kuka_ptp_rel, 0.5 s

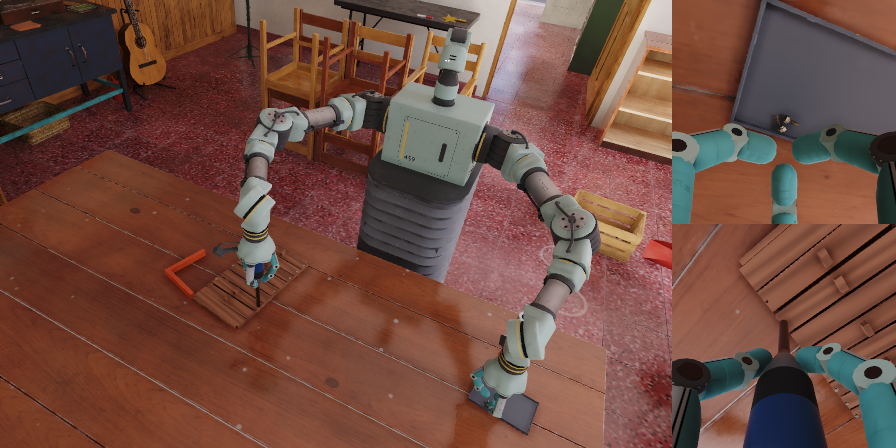R joints 98 27 -111 60 -105 94 -13, 635 -245 126, 1 -1 -100, -96 -27 0, 21, tips 0 -18 146, 17 9 146, -17 8 146. L joints 94 38 -125 58 -90 76 125, 605 391 36, 1 0 -100, -67 74 0, 14, tips 0 15 133, 13 -7 133, -13 -7 132. Torso joints 314. Base. Camera 1290 244 997, -71 -30 -64, -45 89 8

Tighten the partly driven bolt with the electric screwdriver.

R: PTP_REL {A1 -0.10, A2 -0.08, A3 0.00, A4 -0.19, A5 0.02, A6 -0.04, A7 -0.08}
R: GRIP(6.1)
L: PTP_REL {A1 -0.06, A2 -0.08, A3 0.02, A4 -0.17, A5 0.04, A6 0.05, A7 -0.10}
L: GRIP(13.9)
